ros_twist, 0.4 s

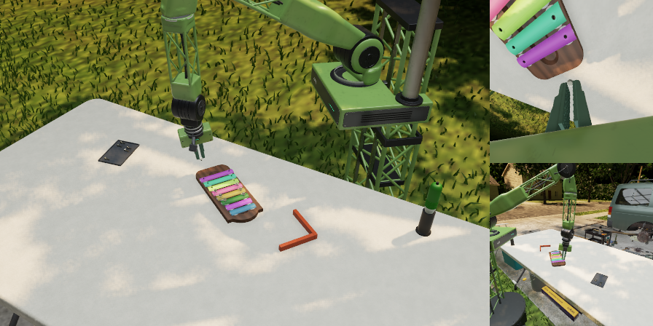R 633 83 66, -13 -15 -98, 99 7 -15, 8. Base. Camera 732 1566 1123, -14 -80 -59, -99 17 1

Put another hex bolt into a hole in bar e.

twist: {linear: {x: -0.086, y: 0.077, z: -0.002}, angular: {x: 0.47, y: 0.00, z: 0.54}}
gripper: {position: 0.000}
cmd_vel: {linear: {x: 0.000, y: 0.000}, angular: {z: 0.000}}
